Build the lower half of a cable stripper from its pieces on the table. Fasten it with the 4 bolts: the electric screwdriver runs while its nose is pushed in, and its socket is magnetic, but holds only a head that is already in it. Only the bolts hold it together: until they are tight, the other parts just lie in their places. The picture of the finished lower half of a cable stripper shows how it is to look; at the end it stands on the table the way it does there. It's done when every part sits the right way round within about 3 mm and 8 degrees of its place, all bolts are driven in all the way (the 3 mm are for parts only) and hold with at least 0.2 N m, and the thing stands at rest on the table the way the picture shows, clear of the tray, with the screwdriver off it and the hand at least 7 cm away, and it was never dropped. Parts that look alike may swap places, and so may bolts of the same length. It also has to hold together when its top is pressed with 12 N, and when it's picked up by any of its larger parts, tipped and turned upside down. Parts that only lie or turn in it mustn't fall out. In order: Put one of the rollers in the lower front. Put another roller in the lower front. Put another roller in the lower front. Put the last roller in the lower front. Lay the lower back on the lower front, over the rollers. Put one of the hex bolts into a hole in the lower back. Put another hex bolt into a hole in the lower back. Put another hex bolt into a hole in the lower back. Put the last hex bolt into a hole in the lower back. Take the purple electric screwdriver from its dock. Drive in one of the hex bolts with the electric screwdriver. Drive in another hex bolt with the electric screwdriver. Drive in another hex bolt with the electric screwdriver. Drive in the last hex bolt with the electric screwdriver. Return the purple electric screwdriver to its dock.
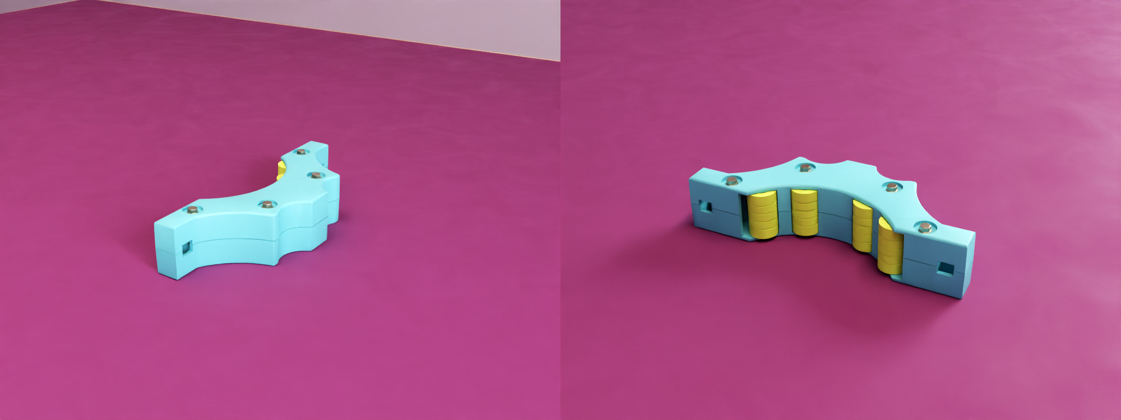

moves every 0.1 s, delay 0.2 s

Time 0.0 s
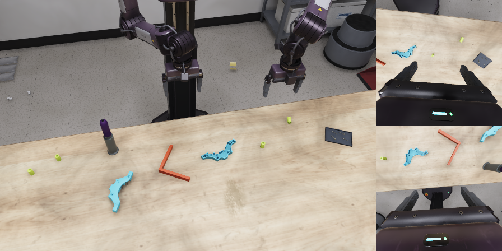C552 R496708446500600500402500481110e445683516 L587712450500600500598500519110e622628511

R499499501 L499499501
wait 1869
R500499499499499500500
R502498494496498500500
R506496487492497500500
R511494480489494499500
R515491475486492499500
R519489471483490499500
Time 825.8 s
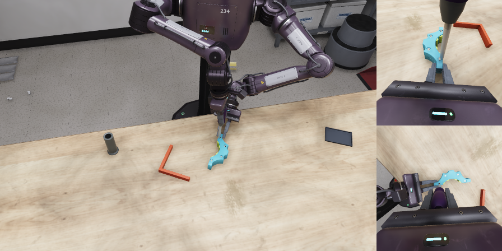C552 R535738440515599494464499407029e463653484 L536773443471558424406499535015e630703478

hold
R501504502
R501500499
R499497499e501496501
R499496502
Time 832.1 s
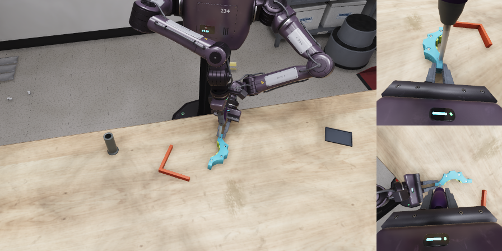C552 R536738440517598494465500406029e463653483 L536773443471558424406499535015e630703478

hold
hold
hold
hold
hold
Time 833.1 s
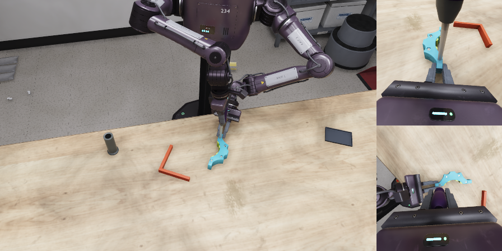C552 R536738440517598494464500407029e463653484 L536773443471558424406499535015e630703478

R499495500
hold
R499497501
hold
hold
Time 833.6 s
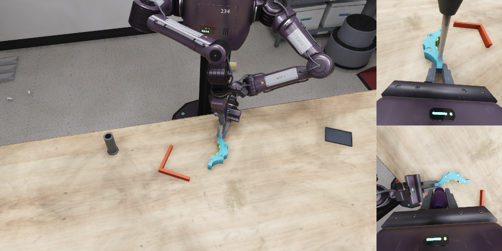C552 R536736440517598493464500407029e463652484 L536773443471558424406499535015e630703478

hold
hold
hold
hold
hold
hold
hold
hold
hold
hold
hold
hold
hold
hold
R499499501
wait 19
R499500501
R499501501
R499502501
R499501501
R499501501
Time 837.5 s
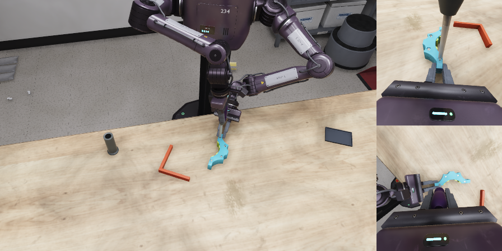C552 R536736440517598493464500407029e463652484 L536773443471558424406499535015e630703478

R499501501
R499502501
R499502501
R499503501
R499505501
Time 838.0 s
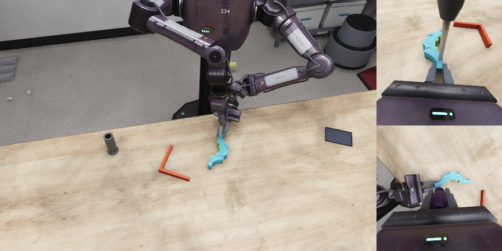C552 R536737440517598493464500407029e463652484 L536773443471558424406499535015e630703478

R499506500
R499505500
R498505500
hold
R499504500
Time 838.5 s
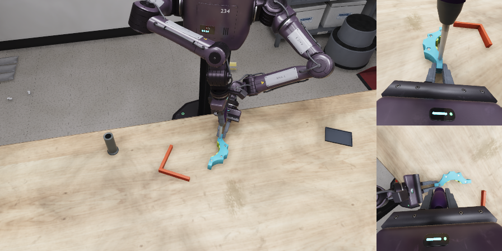C552 R536738440517598493464500407029e463653483 L536773443471558424406499535015e630703478

hold
hold
hold
R499503501
hold
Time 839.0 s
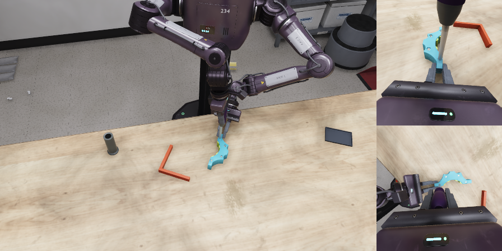C552 R536739440517598494464500407029e463653483 L536773443471558424406499535015e630703478

hold
hold
hold
hold
R499503501
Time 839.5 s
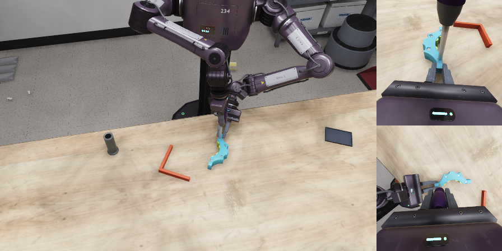C552 R536739440517598493464500407029e463653483 L536773443471558424406499535015e630703478

R499504501
hold
hold
hold
R500504501
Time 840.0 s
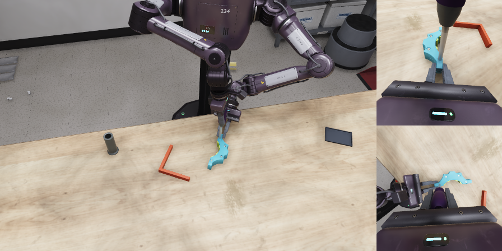C552 R536739440517598493464500407029e463654483 L536773443471558424406499535015e630703478

hold
R499504501
hold
hold
hold
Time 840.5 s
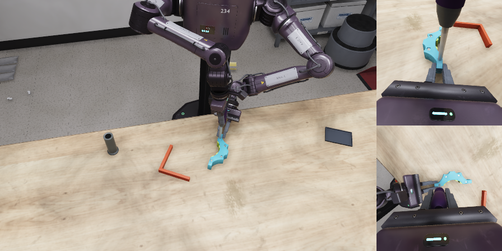C552 R536739440517598493464500407029e463654483 L536773443471558424406499535015e630703478

hold
hold
hold
R499504501
hold
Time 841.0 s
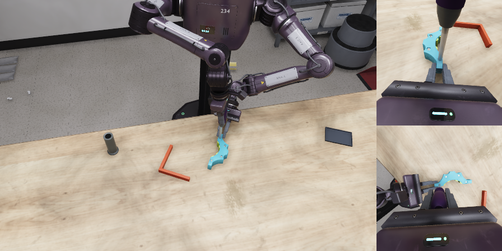C552 R536739440517598493464500407029e463654483 L536773443471558424406499535015e630703478

hold
hold
hold
hold
hold
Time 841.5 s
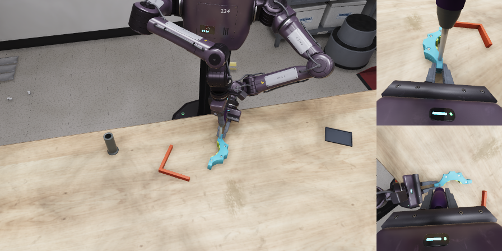C552 R536740440517598493464500407029e463654483 L536773443471558424406499535015e630703478

hold
hold
hold
R498504501
hold
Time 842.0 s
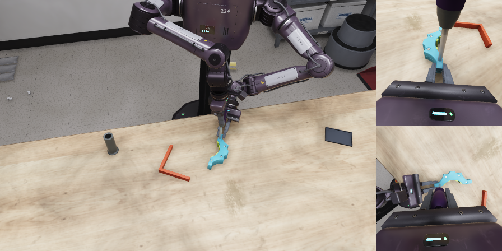C552 R536740440517598493464500407029e463654483 L536773443471558424406499535015e630703478

hold
R499503500
hold
hold
hold
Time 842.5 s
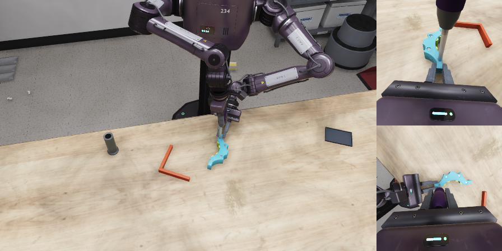C552 R536740440517598494465500406029e463654483 L536773443471558424406499535015e630703478

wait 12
R499502501
R499500501
R499498501
R499498501e501496501
R499497501
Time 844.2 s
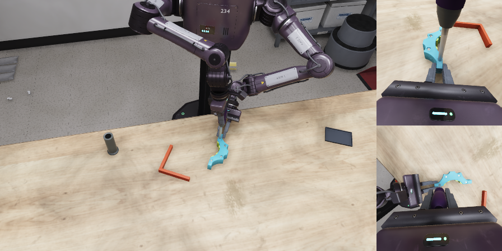C552 R536739440517598493464500407029e463654483 L536773443471558424406499535015e630703478

R499493501
R499490501
R499489501
R500491501
R500492501
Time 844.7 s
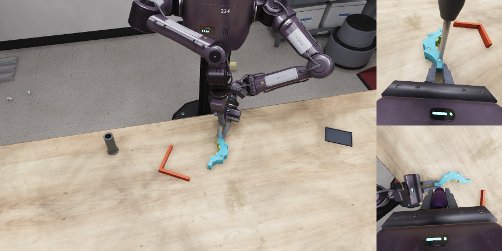C552 R536737440517598493464500407029e463652484 L536773443471558424406499535015e629703478

R500494501
R499496500
hold
hold
hold
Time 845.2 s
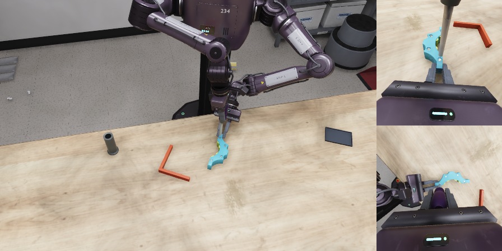C552 R536734440517598493464500407029e463650484 L536773443471558424406499535015e630703478

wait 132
L500505503
L499501503500501500515
L499499503499501500514
L499498503500500500500
hold
hold
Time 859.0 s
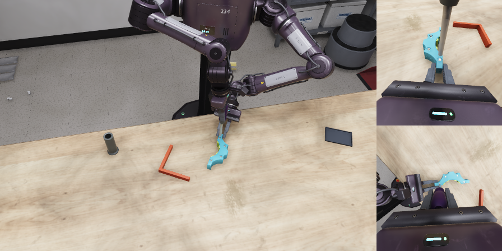C552 R536734439517598494464500407029e463650484 L536773443470558424407499536025e629702478

hold
hold
hold
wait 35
R497496501 L499496501
R494493501 L499491501
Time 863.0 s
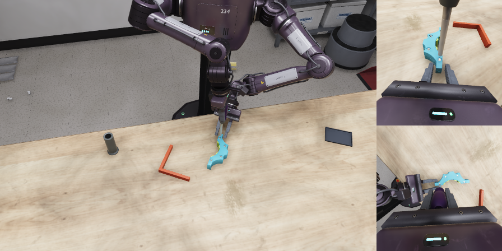C552 R536734440517598493464500407029e463650485 L536773444471558424406499535029e629702478

R487490501500502500500 L499484502
R478487500500504500500 L500477502
R467484498500505500500 L500470501
R457482497500505500500e472492514 L500465500
R457483497500505500500 L499466500
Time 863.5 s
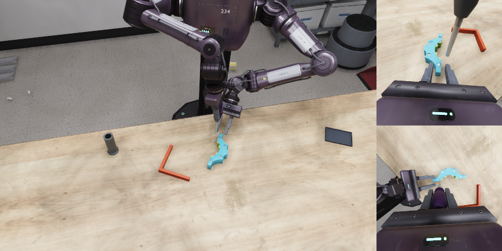C552 R529730439516598493461500408029e458649486 L536765444471558424406499535029e632700479

R463484497500505500500 L499469501
R467485497501505500500 L500472502e509517518
R467487497500506500500 L501476502
R465489498500506500500e485491514 L500478502e495531514
R462490499500505500500e487488517 L500481502
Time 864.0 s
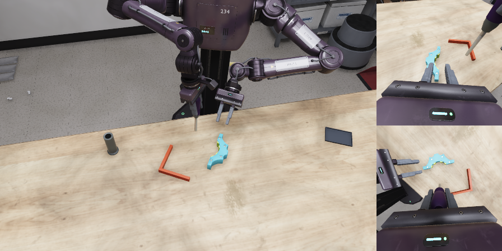C552 R508721436516598492452500412029e444645494 L535748443470558424406499535029e641704489

R455490498500506501500 L499483500e483539513
R451492498500507500500 L501489500e484529509
R450494497500507500500 L500494499
R450495498500507500500
R451494497500508500500e486500514
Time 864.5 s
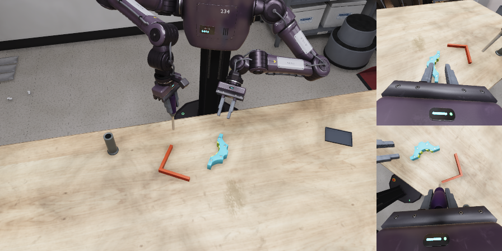C552 R484717434515598490442500419029e434642503 L536740444470558424407499536029e635722497

R452494497500508501500 Le499501500
R452493496500507501500
R452495496500507500500
R451499497500507500500
R451503497499507500500
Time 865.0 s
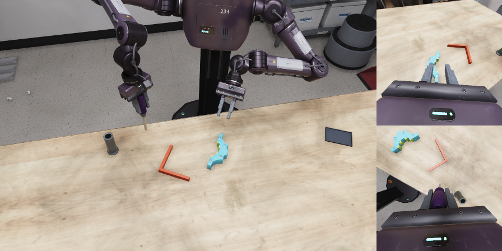C552 R457715431513598488431501428029e425643511 L536740443471558424406499535029e635723498

R451506497499508501500e495505503 L501499501
R453507498500507501500
R459503498500506500500
R467500499500505500500
R477499500500503500500
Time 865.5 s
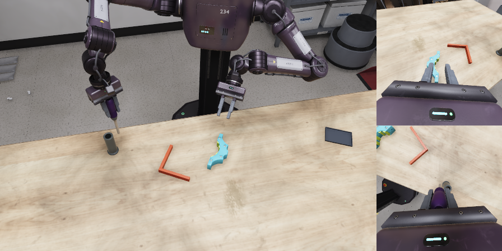C552 R430718429512598486422501437029e421646514 L536740443471558424407499535029e634724498

R487500501500502501500
R496499501
hold
hold
hold
